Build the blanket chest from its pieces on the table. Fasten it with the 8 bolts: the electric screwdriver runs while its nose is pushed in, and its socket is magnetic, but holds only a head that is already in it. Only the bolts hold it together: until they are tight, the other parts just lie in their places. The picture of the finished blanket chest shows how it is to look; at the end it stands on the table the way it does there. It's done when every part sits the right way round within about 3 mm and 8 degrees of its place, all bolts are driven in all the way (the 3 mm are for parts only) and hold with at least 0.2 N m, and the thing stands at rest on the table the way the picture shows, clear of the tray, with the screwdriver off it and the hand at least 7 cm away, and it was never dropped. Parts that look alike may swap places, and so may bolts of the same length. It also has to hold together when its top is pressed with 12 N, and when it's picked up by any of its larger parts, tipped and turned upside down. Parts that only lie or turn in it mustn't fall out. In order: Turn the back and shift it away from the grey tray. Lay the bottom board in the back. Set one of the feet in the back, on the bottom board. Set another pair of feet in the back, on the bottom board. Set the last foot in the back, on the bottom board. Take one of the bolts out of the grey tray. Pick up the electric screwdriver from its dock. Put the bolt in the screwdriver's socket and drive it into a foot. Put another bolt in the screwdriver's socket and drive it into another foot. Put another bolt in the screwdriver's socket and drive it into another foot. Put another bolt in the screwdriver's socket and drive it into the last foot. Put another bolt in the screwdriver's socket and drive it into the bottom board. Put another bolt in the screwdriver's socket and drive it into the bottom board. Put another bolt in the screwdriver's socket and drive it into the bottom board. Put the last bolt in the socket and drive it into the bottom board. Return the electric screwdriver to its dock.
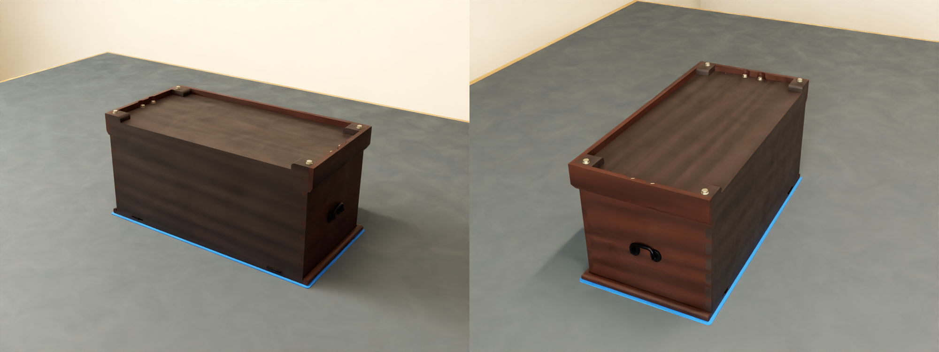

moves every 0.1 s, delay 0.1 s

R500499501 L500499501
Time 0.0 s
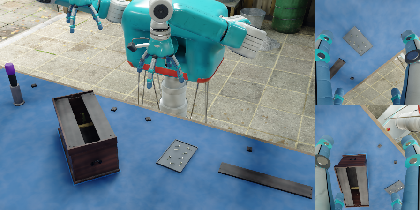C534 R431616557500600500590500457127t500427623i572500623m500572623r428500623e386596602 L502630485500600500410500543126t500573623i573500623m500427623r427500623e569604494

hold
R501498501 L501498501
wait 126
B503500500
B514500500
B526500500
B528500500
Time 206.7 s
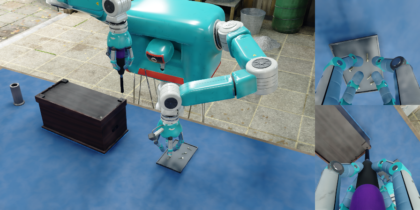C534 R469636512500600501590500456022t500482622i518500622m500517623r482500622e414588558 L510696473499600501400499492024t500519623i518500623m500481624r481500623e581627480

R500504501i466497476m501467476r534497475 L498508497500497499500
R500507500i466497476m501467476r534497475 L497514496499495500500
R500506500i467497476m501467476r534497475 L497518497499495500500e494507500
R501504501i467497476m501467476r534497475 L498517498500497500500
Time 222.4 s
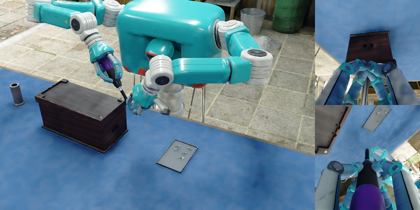C534 R464641499550571450554429454023t500482622i518500622m500518623r482500622e385608575 L481662482459585532505537407000t500507623i508500623m500494622r493500622e574620480

Ri466496475m501467476r534496474
Ri466496475m501467476r534496474
Ri466496475m501468476r534496474
Ri466496475m501468476r534496474
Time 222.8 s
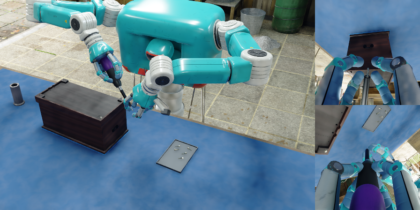C534 R464641499550571450554429454023t500482622i518500622m500518623r482500622e385608575 L482662482459585532505537407023t500518623i518500623m500482623r482500623e574620480

Ri466496475m501468476r534496474 Li501500500
Ri466496475m501468476r534496474
Ri466496475m501468477r534496475
Ri466496475m501468477r534496475
Ri466496475m501468477r534496475
Ri466496475m501467476r534496474
Ri466496475m501468476r534496474
Ri466496475m501468477r534496475
Ri466496475m501468477r534496475
Ri466496475m501468477r534496475
Ri466496475m501468477r534496475
Ri466496475m501468477r534496475
Ri466496475m501468477r534496475
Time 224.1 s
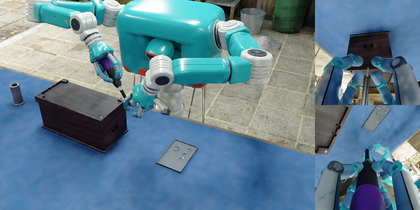C534 R464641499550571450554429454023t500482622i518500622m500518623r482500622e385608575 L481662482459585532505537407023t500518623i519500623m500482623r482500623e574620480

Ri466496475m501468477r534496475
Ri466496475m501468477r534496475
Ri466496475m501468477r534496475
Ri466496475m501468477r534496475
Ri466496475m501468477r534496475
Ri466496475m501468477r534496475
Ri466496475m501468477r534496475 L501498501
R499496502i466496475m501468477r534496475 L502498499
R498494504i466496475m501468477r534496475 L504498498
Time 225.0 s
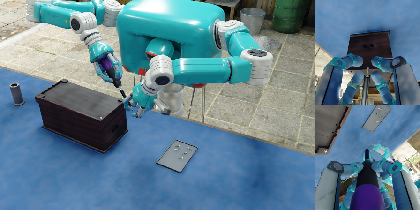C534 R464641499550571450554429454023t500482622i518500622m500518623r482500622e385608575 L482662482459585532505537407023t500518623i519500623m500482623r482500623e574620480

R494491508i466496475m501468477r534496475 L509499495498503501500
R490487511501501501500i466496475m501468477r534496475 L514500493495507501500
R484483516504501502500i466496475m501468477r534496475 L519504491492513502500
R479480521505501503500i466496475m501468477r534496475 L522507490488520503500
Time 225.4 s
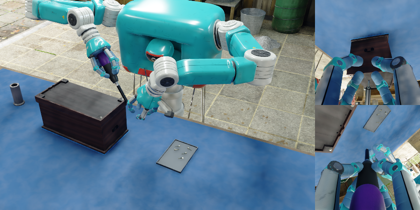C534 R460638503549572450554431452023t500482622i518500622m500518623r482500622e383607579 L486663479460587531497532405023t500518623i519500623m500482623r482500623e577620480

R473481524507502505500i466496475m501468477r534496475 L523511491485526503500
R470482526509503506500i466496475m501468477r534496475 L522514493483531503500
R469484526510503507500i466496475m501468477r534496475 L521516495483534503500
R468486526511503507500i466496475m501468477r534496475e496486522 L521517497483535502500
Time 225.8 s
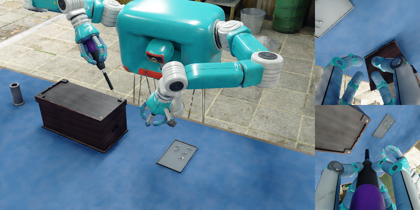C534 R448630513541581458557441443023t500482622i518500622m500518623r482500622e380602588 L496669475468591525457510410023t500518623i519500623m500482623r482500623e583622480

R468488527511504507500i466496475m501468477r534496475 L520517498484535502500
R469489527511504508500i466496475m501468477r534496475 L519517498485536501500
R470492526511504508500i466496475m501468477r534496475 L519517499486536500500
R469493525511504508500i466496475m501468477r534496475 L518517499487536500500
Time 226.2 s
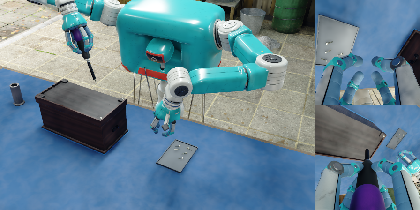C534 R434626525530591470559458432023t500482622i518500622m500518623r482500622e378597598 L505677474477596518417490446023t500518623i519500623m500482623r482500623e587625481

R469495525511504509500i466496475m501468477r534496475 L517517500488537499500e507502501
R469497525511504509500i466496475m501468477r534496475e499494514 L517517501489537498500
R469500525511505509500i466496475m501468477r534496475 L516516500490537498500
R471503525510505509500i466496475m501468477r534496475 L516516500490537497500
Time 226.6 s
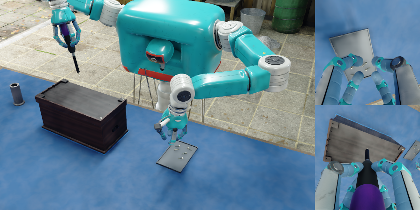C534 R419626536517597484559477422023t500482622i518500622m500518623r482500622e377596604 L512685473487599511401487500023t500518623i519500623m500482623r482500623e590626481

R474509522509504509500i466496475m501468477r534496475 L516518501492537496500
R477512519508503508500i466496475m501468477r534496475 L515516500493536496500
R483513515507503506500i466496475m501468477r534496475 L513513500494530496500
R488512511505502504500i466496475m501468477r534496475 L510509501496524496500
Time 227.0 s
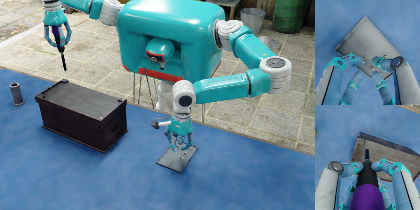C534 R408631546504600497556495417023t500482622i518500622m500518623r482500622e376596610 L519694473496600503415495553023t500518623i519500623m500482623r482500623e592628482

R493509506502501503500i466496475m501468477r534496475 L507505501498516497500
R497506503i466496475m501468477r534496475 L504502501499508499500
Ri466496475m501468477r534496475 L502500501499503500500
R501498501i466496475m501468477r534496475
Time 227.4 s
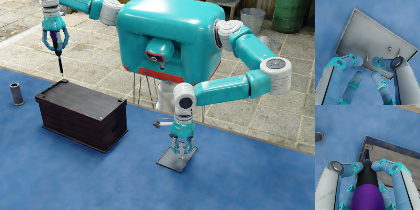C534 R405636548500600500555499416023t500482622i518500622m500518623r482500622e375597612 L522696473500600500428500570023t500518623i519500623m500482623r482500623e593629482

R501498501500500500500i466496475m501468477r534496475
Ri466496475m501468477r534496475
Ri466496475m501468477r534496475
Ri466496475m501468477r534496475
Ri466496475m501468477r534496475
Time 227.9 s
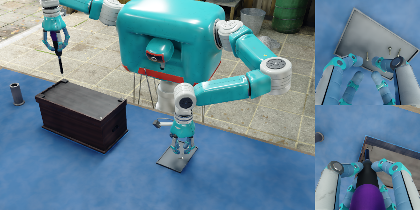C534 R405636548500600500555499416023t500482622i518500622m500518623r482500622e375597612 L522697473500600500428500569023t500518623i519500623m500482623r482500623e593629482

Ri466496475m501468477r534496475
Ri466496475m501468477r534496475
Ri466496475m501468477r534496475
Ri466496475m501468477r534496475
Ri466496475m501468477r534496475
Ri466496475m501468477r534496475
Ri466496475m501468477r534496475
Ri466496475m501468477r534496475
Ri466496475m501468477r534496475
Ri466496475m501468477r534496475
Ri466496475m501468477r534496475
Ri466496475m501468477r534496475
Ri466496475m501468477r534496475
Ri466496475m501468477r534496475
Ri466496475m501468477r534496475
Ri466496475m501468477r534496475
Ri466496475m501468477r534496475
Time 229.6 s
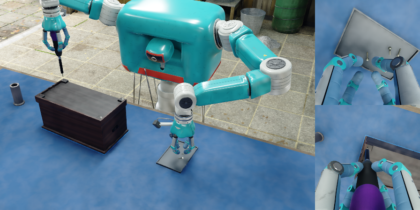C534 R405636548500600500555499416023t500482622i518500622m500518623r482500622e375597612 L522697473500600500428500569023t500518623i519500623m500482623r482500623e593629482

Ri466496475m501468477r534496475
Ri466496475m501468477r534496475
Ri466496475m501468477r534496475
Ri466496475m501468477r534496475
Ri466496475m501468477r534496475
Ri466496475m501468477r534496475
Ri466496475m501468477r534496475
Ri466496475m501468477r534496475
Ri466496475m501468477r534496475
Ri466496475m501468477r534496475
Ri466496475m501468477r534496475
Ri466496475m501468477r534496475
Ri466496475m501468477r534496475
Ri466496475m501468477r534496475
Ri466496475m501468477r534496475
Ri466496475m501468477r534496475
Ri466496475m501468477r534496475
Ri466496475m501468477r534496475
Ri466496475m501468477r534496475
Ri466496475m501468477r534496475
Ri466496475m501468477r534496475
Ri466496475m501468477r534496475
Ri466496475m501468477r534496475
Ri466496475m501468477r534496475
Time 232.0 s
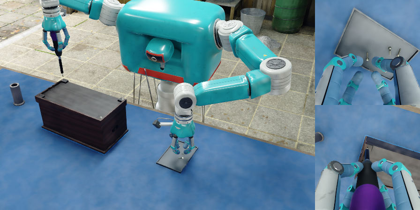C534 R405636548500600500555499416023t500482622i518500622m500518623r482500622e375597612 L522697473500600500428500569023t500518623i519500623m500482623r482500623e593629482

Ri466496475m501468477r534496475
Ri466496475m501468477r534496475
Ri466496475m501468477r534496475
Ri466496475m501468477r534496475
Ri466496475m501468477r534496475
Ri466496475m501468477r534496475
Ri466496475m501468477r534496475
Ri466496475m501468477r534496475
Ri466496475m501468477r534496475
Ri466496475m501468477r534496475
Ri466496475m501468477r534496475
Ri466496475m501468477r534496475
Ri466496475m501468477r534496475
Ri466496475m501468477r534496475
Ri466496475m501468477r534496475
R501500500i466496475m501468477r534496475 L497503500500499500500
R502505500i466496475m501468477r534496475 L494510500
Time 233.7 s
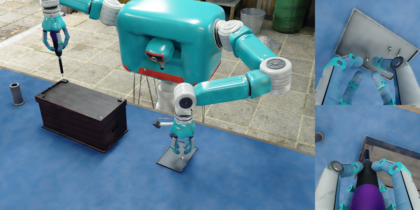C534 R405636548500600500555499416023t500482622i518500622m500518623r482500622e375598612 L521697473500600500428500569023t500518623i519500623m500482623r482500623e592629482

R502507500i466496475m501468477r534496475 L493516501500499500500
R501505501i466496475m501468477r534496475 L494518501500499500500
R500503501i466496475m501468477r534496475 L497514501
R500502501i466496475m501468477r534496475 L499508501
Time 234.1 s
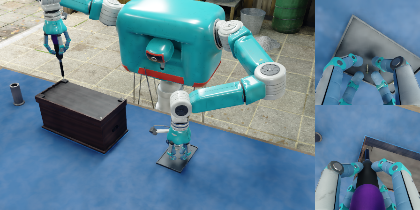C534 R406639547500600500555499416023t500482622i518500622m500518623r482500622e375598612 L519704473500600501427500568023t500518623i519500623m500482623r482500623e589633482

R501501501i466496475m501468477r534496475 L501503500
R501501501t500523486i466496475m501468477r534496475
Ri466496475m501468477r534496475
Ri466496475m501468477r534496475
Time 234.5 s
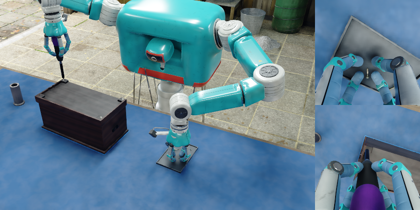C534 R406641547500600500555499416023t500482622i518500622m500518623r482500622e375599612 L519706473500600501427500568023t500518623i518500623m500482623r482500623e589634482

Rt500524485i466496474m501468476r534496474 Lt500501500
Ri466495475m501468477r534495475
Ri466495475m501468477r534495475
Rt500523486i466495475m501468477r534495475
Ri466495475m501468477r534495475 Lm500499500
R500498501i466495475m501468477r534495475 Lt500495500i496500500m500504500r504500500
R500500500t500524485i466495474m501468477r534495474
R501502500i466495475m501468477r534495475 Li495500500r504500500
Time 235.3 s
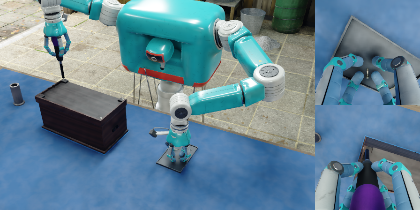C534 R406641548500600500555499416023t500482622i518500622m500518623r482500622e375599612 L519706473500600500427500568023t500518623i518500623m500482623r482500623e589634482

R501503501i466495475m501468477r534495475 Lt500495500i495500500m500505500r505500500
R501503501t500523487i466495475m501468477r534495475 Lt500495500i495500500m500504500
R501505501i466495475m501468477r534495475 L500499501i495500500m500504500r505500500
R500506500i466495475m501468477r534495475 Lt500495500i495500500m500505500r505500500
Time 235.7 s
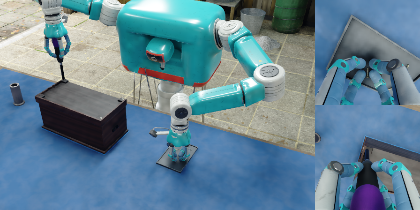C534 R406642548500600499555499416023t500482622i518500622m500518623r482500622e375600612 L519706473500600500427500568011t500512623i513500623m500487623r487500623e589634482

R500505500t500524485i466495475m501468477r534495475 Lt500495500i495500500r505500500
Ri466495475m501468477r534495475 Li495500500m500505500r505500500
R500505501t500523486i466495475m501468477r534495475 Lt500495500i495500500m500505500r505500500
Ri466495475m501468477r534495475 Li494500500m500506500r506500500
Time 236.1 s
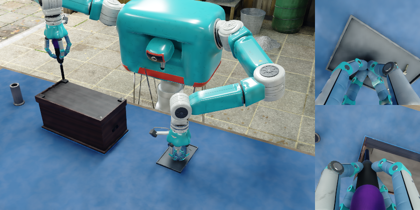C534 R406643547500600499555499416023t500482622i518500622m500518623r482500622e374600612 L519706473500600500427500568003t500507624i508500624m500491624r492500624e589634482

Ri466495475m501468477r534495475 Lt500496498i494500497m500505497r506500497
Ri466495475m501468477r534495475 Lt500489493i485500491m500514491r515500491
R500505500i466495475m501468477r534495475 Lt500483489i477500484m500522485r523500484
Ri466495475m501468477r534495475 L500495501t500481489i475500484m500523485r524500484
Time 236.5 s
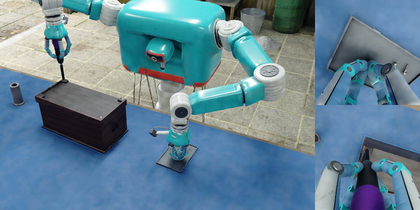C534 R406643547500600499555499416023t500482622i518500622m500517623r482500622e374600612 L519706473500600500427500568000t500507624i507500624m500494623r494500624e589634482

Ri466495475m501468477r534495475 L500492501t500482489i476500484
Ri466495475m501468477r534495475 L500489500m500522485
Ri466495475m501468477r534495475 L500483500
Ri466495475m501468477r534495475 L499478500
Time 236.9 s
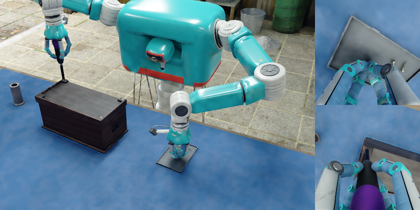C534 R406644547500600499555499416023t500482622i518500622m500517623r482500622e374600612 L519703473500600501427500568000t500506624i506500624m500495623r495500623e589633482

R500505501i466495475m501468477r534495475 L499477500
Ri466495475m501468477r534495475 L500483501r522500484
Ri466495475m501468477r534495475 L500491500
Ri466495475m501468477r534495475 L499496500
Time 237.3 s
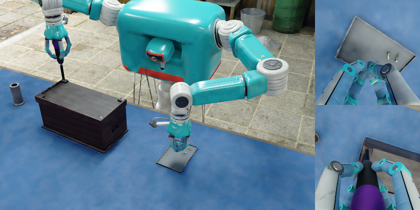C534 R406644547500600499555499416023t500482622i518500622m500517623r482500622e374600612 L519695473500600500427500568000t500506624i506500624m500495623r495500623e590629481

Ri466495475m501468477r534495475
R500505501i466495475m501468477r534495475
Ri466495475m501468477r534495475
Ri466495475m501468477r534495475
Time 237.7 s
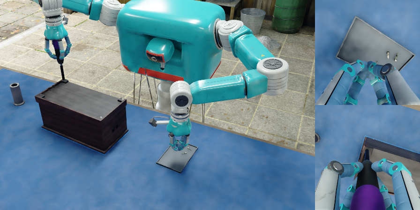C534 R406644547500600499555499416023t500482622i518500622m500517623r482500622e374600612 L519695473500600500427500568000t500506624i506500624m500495623r495500623e590629481

Ri466495475m501468477r534495474
Ri466495475m501468477r534495475
Ri466495475m501468477r534495475
R500505501i466495475m501468477r534495475
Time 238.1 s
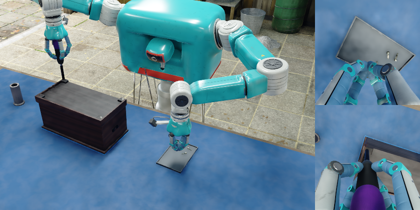C534 R406644547500600499555499416023t500482622i518500622m500517623r482500622e374600612 L519695473500600500427500568000t500506624i506500624m500495623r495500623e590629481

Ri466495475m501468477r534495475
Ri466495475m501468477r534495475
Ri466495475m501468477r534495475 L500498500
Ri466495475m501468477r534495475
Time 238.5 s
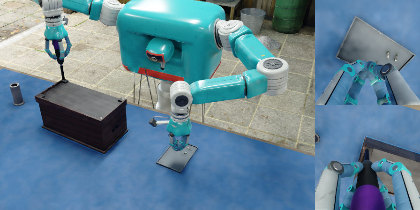C534 R406644547500600499555499416023t500482622i518500622m500517623r482500622e374600612 L519695473500600500427500568000t500506624i506500624m500495623r495500623e590629481

Ri466495475m501468477r534495475
Ri466495475m501468477r534495475
Ri466495475m501468477r534495475
Ri466495475m501468477r534495475
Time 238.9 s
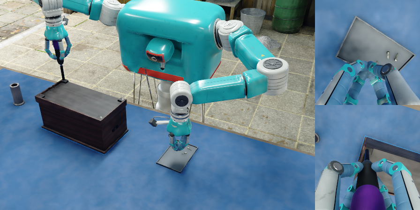C534 R406644547500600499555499416023t500482622i518500622m500517623r482500622e374600612 L519695473500600501427500568000t500506624i506500624m500495623r495500623e590629481

Ri466495475m501468477r534495475
Ri466495475m501468477r534495475
Ri466495475m501468477r534495475
Ri466495475m501468477r534495475
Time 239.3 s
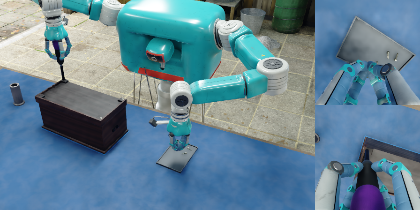C534 R406644547500600499555499416023t500482622i518500622m500517623r482500622e374600612 L519695473500600500427500568000t500506624i506500624m500495623r495500623e590629481

Ri466495475m501468477r534495475
Ri466495475m501468477r534495475
Ri466495475m501468477r534495474
Ri466495475m501468477r534495474
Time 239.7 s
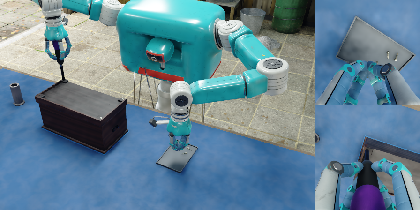C534 R406645547500600499555499416023t500482622i518500622m500518623r482500622e374600612 L519695473500600500427500568000t500506624i506500624m500495623r495500623e590629481

Ri466495475m501468477r534495475
Ri466495475m501468477r534495475
Ri466495475m501468477r534495475
Ri466495475m501468477r534495474
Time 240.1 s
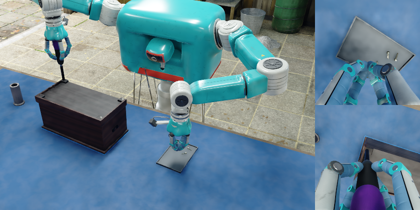C534 R406645547500600499555499416023t500482622i518500622m500518623r482500622e374600612 L519695473500600500427500568000t500506624i506500624m500495623r495500623e590629481

Ri466495475m501468477r534495474
Ri466495475m501468477r534495475
Ri466495475m501468477r534495475
Ri466495475m501468477r534495475
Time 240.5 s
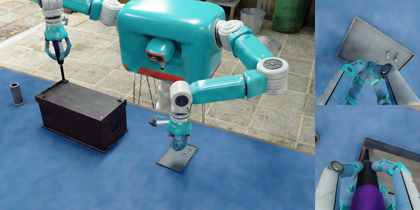C534 R406645547500600499554499416023t500482622i518500622m500518623r482500622e374600612 L519695473500600500427500568000t500506624i506500624m500495623r495500623e590629481

Ri466495475m501468477r534495474
Ri466495475m501468477r534495474
Ri466495475m501468477r534495475
Ri466495475m501468477r534495475
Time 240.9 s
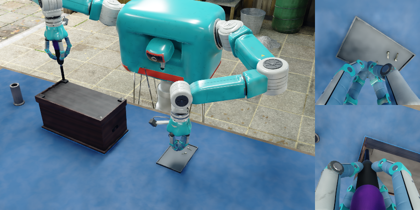C534 R406645547500600499554499416023t500482622i518500622m500518623r482500622e374600612 L519695473500600500427500568000t500506624i506500624m500495623r495500623e590629481

Ri466495475m501468477r534495475
Ri466495475m501468477r534495474
Ri466495475m501468477r534495475
Ri466495475m501468477r534495475
